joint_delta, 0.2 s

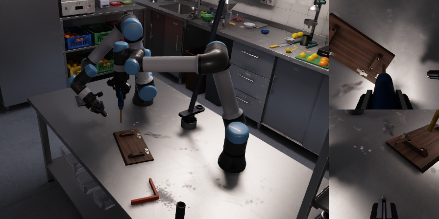R joints -26 14 123 92 65 18, 420 -335 822, -39 66 -64, 82 56 7, 2. L joints 47 22 75 97 91 63, 408 -146 1033, 1 1 -100, 27 -96 0, 32. Camera 1267 1269 1892, -56 -67 -50, -79 62 5

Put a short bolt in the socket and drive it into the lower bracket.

R544547481447421508498 L500500499499500500490
